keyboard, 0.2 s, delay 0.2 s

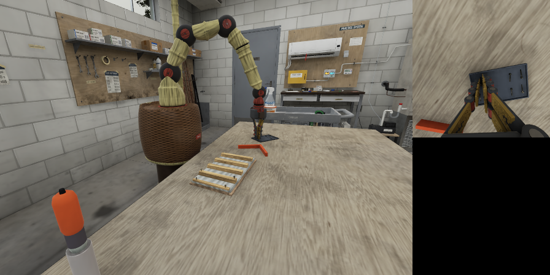R 322 360 1164, 1 100 1, 97 -1 26, 6. Base. Camera 1141, -1 29 96, 100 3 0

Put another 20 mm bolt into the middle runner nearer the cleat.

> a2 r16 s14 e1
